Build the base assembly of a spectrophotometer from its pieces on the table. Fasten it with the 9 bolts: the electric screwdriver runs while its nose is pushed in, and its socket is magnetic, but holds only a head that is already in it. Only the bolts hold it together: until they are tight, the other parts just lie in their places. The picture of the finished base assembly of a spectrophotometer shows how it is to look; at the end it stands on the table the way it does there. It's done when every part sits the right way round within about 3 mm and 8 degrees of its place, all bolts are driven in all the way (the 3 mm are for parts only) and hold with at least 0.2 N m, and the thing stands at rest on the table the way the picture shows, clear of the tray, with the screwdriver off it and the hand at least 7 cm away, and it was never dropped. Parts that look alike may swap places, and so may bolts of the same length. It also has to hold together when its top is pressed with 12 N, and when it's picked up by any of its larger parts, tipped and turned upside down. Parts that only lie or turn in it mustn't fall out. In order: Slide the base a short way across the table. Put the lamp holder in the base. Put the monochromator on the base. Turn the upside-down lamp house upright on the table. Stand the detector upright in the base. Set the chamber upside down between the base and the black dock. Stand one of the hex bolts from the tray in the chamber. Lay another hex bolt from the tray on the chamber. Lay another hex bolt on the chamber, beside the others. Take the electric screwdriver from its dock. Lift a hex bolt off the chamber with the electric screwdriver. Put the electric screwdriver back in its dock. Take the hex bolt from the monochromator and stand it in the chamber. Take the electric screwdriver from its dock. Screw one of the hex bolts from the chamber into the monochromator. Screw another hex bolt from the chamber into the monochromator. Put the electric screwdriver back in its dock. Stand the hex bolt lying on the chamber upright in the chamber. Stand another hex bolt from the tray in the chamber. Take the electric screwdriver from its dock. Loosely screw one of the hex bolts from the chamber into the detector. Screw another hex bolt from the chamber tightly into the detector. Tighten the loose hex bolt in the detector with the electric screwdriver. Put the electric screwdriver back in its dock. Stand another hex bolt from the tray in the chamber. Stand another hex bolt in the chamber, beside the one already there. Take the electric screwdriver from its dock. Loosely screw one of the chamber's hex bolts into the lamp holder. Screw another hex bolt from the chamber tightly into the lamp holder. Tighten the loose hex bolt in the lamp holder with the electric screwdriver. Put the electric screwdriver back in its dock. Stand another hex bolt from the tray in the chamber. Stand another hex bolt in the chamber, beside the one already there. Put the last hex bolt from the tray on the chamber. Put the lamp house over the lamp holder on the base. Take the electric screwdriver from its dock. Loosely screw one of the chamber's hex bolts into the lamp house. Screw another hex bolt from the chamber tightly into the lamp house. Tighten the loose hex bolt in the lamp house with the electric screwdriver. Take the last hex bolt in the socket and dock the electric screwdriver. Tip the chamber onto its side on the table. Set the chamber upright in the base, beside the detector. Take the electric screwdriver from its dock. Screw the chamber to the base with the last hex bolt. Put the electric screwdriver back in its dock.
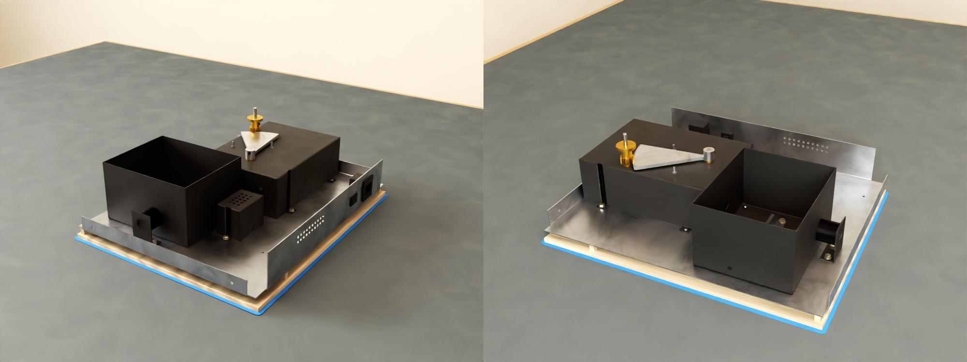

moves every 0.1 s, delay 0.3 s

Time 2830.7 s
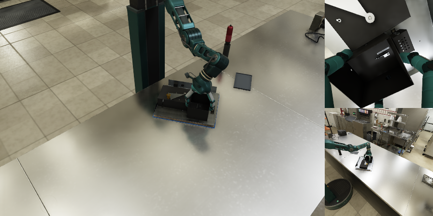C544 R546715484503600507597496525103t500436652i544525652m443533653e537661546

Rt499532497i473503496m531463493
Rt499532497i473503496m531463493
Rt499532497i473503496m531463493
Rt499532497i473503496m531463493
Rt499532497i473503496m531463493
Rt499531497i473503496m531463493
Rt499531497i473503496m531463493
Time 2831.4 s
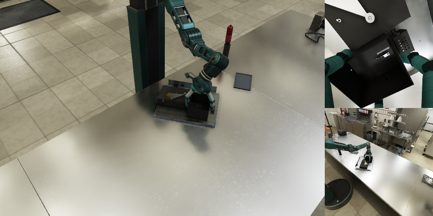C544 R546715484503600507597496525103t500436652i544525652m443533653e537661546

Rt499532497i473503496m531463493
Rt499531497i473503496m531463493
Rt499531497i473503496m531463493
Rt499531497i473503496m531463493
Rt499531497i473503496m531463493
Rt499531497i473503496m531463493
Rt499531497i473503496m531463493
Rt499531497i473503496m531463493
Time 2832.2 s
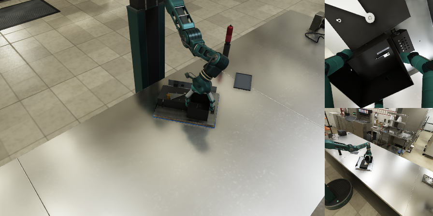C544 R546715484503600507597496525103t500436652i544525652m443533653e537661546

Rt499531497i473503496m531463493
Rt499531497i473503496m531463493
Rt499531497i473503496m531463493
Rt499531497i473503496m531463493
Rt499531497i473503496m531463493
Rt499531497i473503496m531463493
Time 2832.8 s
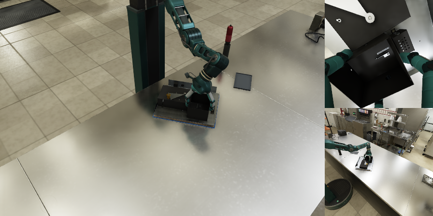C544 R546715484503600507597496525103t500436652i544525652m443533653e537661546

Rt499531497i473503496m531463493
Rt499531497i473503496m531463493
Rt499531497i473503496m531463493
Rt499531497i473503496m531463493
Rt499531497i473503496m531463493
Rt499531497i473503496m531463493
Rt499531497i473503496m531463493
Rt499531497i473503496m531463493
Rt499531497i473503496m531463493
Rt499531497i473503496m531463493
Rt499531497i473503496m531463493
Rt499531497i473503496m531463493
Rt499531497i473503496m531463493
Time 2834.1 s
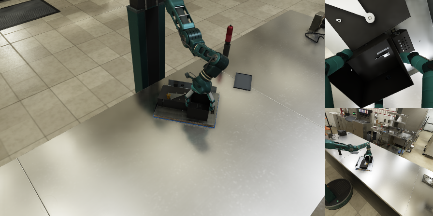C544 R546715484503600507597496525103t500436652i544525652m443533653e537661546

Rt499531497i473503496m531463493
Rt499531497i473503496m531463493
Rt499531497i473503496m531463493
Rt499531497i473503496m531463493
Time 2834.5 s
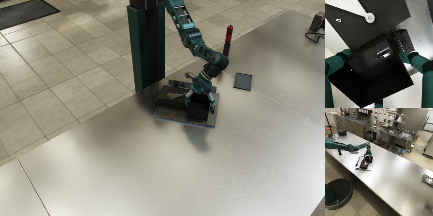C544 R546715484503600507597496525103t500436652i544525652m443533653e537661546

Rt499531497i473503496m531463493
Rt499531497i473503496m531463493
Rt499531497i473503496m531463493
Rt499531497i473503496m531463493
Rt499531497i473503496m531463493
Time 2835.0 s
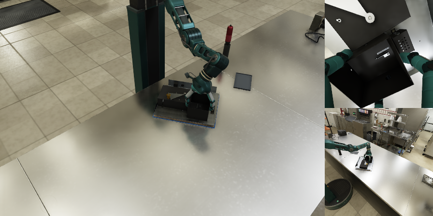C544 R546715484503600507597496525103t500436652i544525652m443533653e537661546

Rt499531497i473503496m531463493
Rt499531497i473503496m531463493
Rt499531497i473503496m531463493
Rt499531497i473503496m531463493
Rt499531497i473503496m531463493
Rt499531497i473503496m531463493
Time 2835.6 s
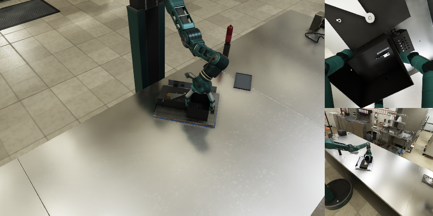C544 R546715484503600507597496525103t500436652i544525652m443533653e537661546

Rt499531497i473503496m531463493
Rt499531497i473503496m531463493
Rt499531497i473503496m531463493
Rt499531497i473503496m531463493
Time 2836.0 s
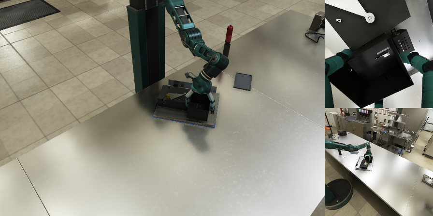C544 R546715484503600507597496525103t500436652i544525652m443533653e537661546

Rt499531497i473503496m531463493
Rt499531497i473503496m531463493
Rt499531497i473503496m531463493
Rt499531497i473503496m531463493
Rt499531497i473503496m531463493
Rt499531497i473503496m531463493
Rt499531497i473503496m531463493
Rt499531497i473503496m531463493
Rt499531497i473503496m531463493
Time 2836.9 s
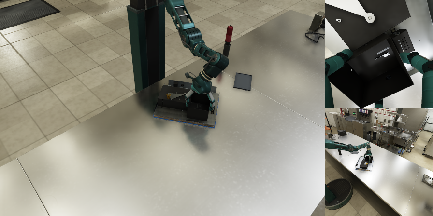C544 R546715484503600507597496525103t500436652i544525652m443533653e537661546

Rt499531497i473503496m531463493
Rt499531497i473503496m531463493
Rt499531497i473503496m531463493
Rt499531497i473503496m531463493
Rt499531497i473503496m531463493
Rt499531497i473503496m531463493
Rt499531497i473503496m531463493
Rt499531497i473503496m531463493
Rt499531497i473503496m531463493
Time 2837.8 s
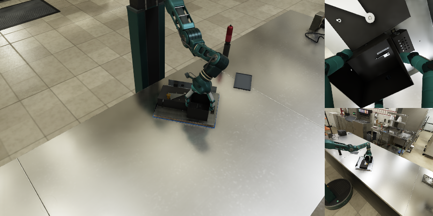C544 R546715484503600507597496525103t500436652i544525652m443533653e537661546

Rt499531497i473503496m531463493
Rt499531497i473503496m531463493
Rt499531497i473503496m531463493
Rt499531497i473503496m531463493
Rt499531497i473503496m531463493
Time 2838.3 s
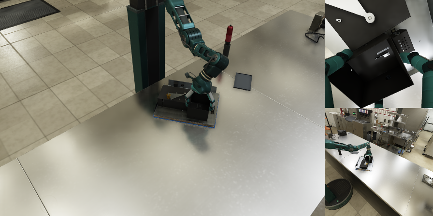C544 R546715484503600507597496525103t500436652i544525652m443533653e537661546

Rt499531497i473503496m531463493
Rt499531497i473503496m531463493
Rt499531497i473503496m531463493
Rt499531497i473503496m531463493
Rt499531497i473503496m531463493
Rt499531497i473503496m531463493
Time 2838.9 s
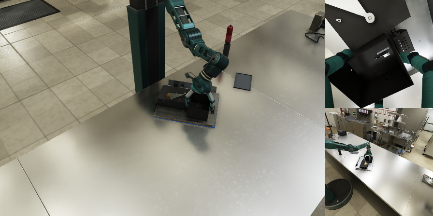C544 R546715484503600507597496525103t500436652i544525652m443533653e537661546

Rt499531497i473503496m531463493
Rt499531497i473503496m531463493
Rt499531497i473503496m531463493
Rt499531497i473503496m531463493
Rt499531497i473503496m531463493
Rt499531497i473503496m531463493
Rt499531497i473503496m531463493
Rt499531497i473503496m531463493
Rt499531497i473503496m531463493
Rt499531497i473503496m531463493
Rt499531497i473503496m531463493
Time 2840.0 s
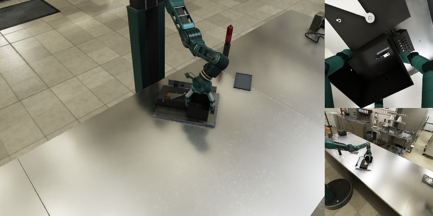C544 R546715484503600507597496525103t500436652i544525652m443533653e537661546

Rt499531497i473503496m531463493
Rt499531497i473503496m531463493
Rt499531497i473503496m531463493
Rt499531497i473503496m531464493
Rt499531497i473503496m531464493
Rt499531497i473503496m531463493
Rt499531497i473503496m531463493
Rt499531497i473503496m531463493
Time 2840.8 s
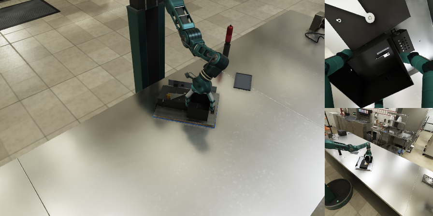C544 R546715484503600507597496525103t500436652i544525652m443533653e537661546

Rt499531497i473503496m531464493
Rt499531497i473503496m531464493
Rt499531497i473503496m531463493
Rt499531497i473503496m531463493
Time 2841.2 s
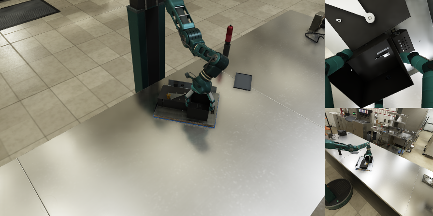C544 R546715484503600507597496525103t500436652i544525652m443533653e537661546

Rt499531497i473503496m531463493
Rt499531497i473503496m531464493
Rt499531497i473503496m531464493
Rt499531497i473503496m531463493
Rt499531497i473503496m531463493
Rt499531497i473503496m531463493
Rt499531497i473503496m531464493
Rt499531497i473503496m531464493
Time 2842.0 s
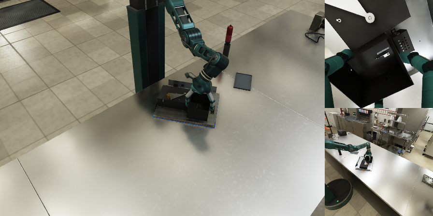C544 R546715484503600507597496525103t500436652i544525652m443533653e537661546

Rt499531497i473503496m531463493
Rt499531497i473503496m531463493
Rt499531497i473503496m531463493
Rt499531497i473503496m531464493
Rt499531497i473503496m531464493
Rt499531497i473503496m531463493
Rt499531497i473503496m531463493
Rt499531497i473503496m531463493
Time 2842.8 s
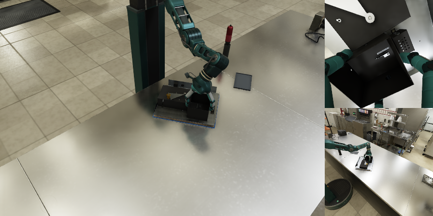C544 R546715484503600507597496525103t500436652i544525652m443533653e537661546

Rt499531497i473503496m531464493
Rt499531497i473503496m531464493
Rt499531497i473503496m531463493
Rt499531497i473503496m531463493
Rt499531497i473503496m531463493
Rt499531497i473503496m531464493
Rt499531497i473503496m531464493
Rt499531497i473503496m531463493
Rt499531497i473503496m531463493
